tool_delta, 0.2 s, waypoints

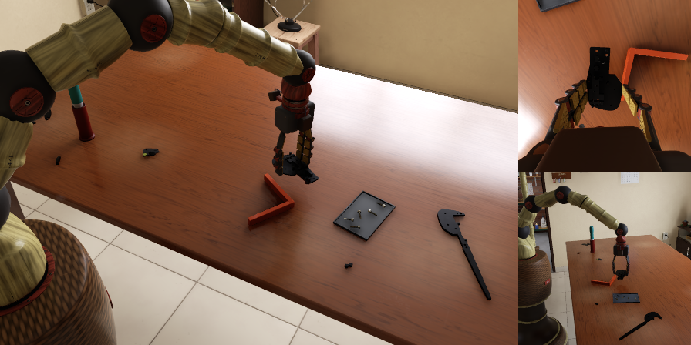R 85 831 1023, -1 100 0, -77 -1 -64, 72. Base. Camera 901, 0 65 76, 100 0 0

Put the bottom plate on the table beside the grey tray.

R513480500501500539489
